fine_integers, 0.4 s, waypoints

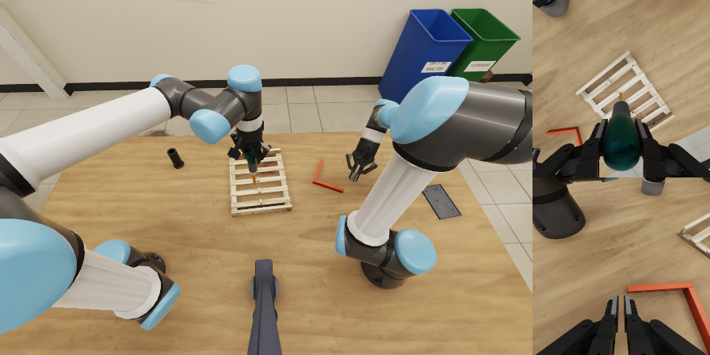R 395 -376 78, -59 32 -74, 47 88 1, 7. L 370 29 256, -1 0 -100, 54 84 -1, 37. Camera -91 -2 850, 53 -2 -85, -3 -100 0
39459,-37613,7825,-5865,-23511,-2344,733,37026,2902,25598,-8749,-30102,112,3708

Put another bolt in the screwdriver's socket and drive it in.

37403,-46675,8090,-4143,-26359,-920,866,36008,10528,24617,-10361,-29513,-63,2727
